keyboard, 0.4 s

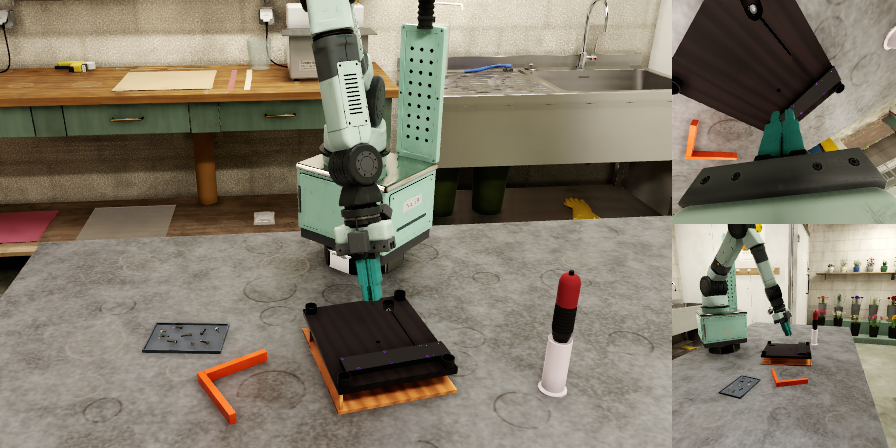R 63 567 988, 14 94 -32, 94 -23 -27, 6. Camera 712, 0 40 92, 100 0 0

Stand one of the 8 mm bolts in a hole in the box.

> d64 f24 s17 k2 q18 j11 x6
